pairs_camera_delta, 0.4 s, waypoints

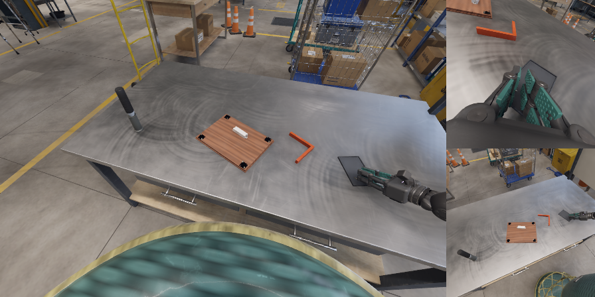R 558 104 715, -38 -27 88, 90 -34 29, 12. Camera 663, 0 -64 -77

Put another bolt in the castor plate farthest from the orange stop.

position x=-5 y=+5 z=+15 rotation rx=+0.0 ry=-0.4 rz=-0.4
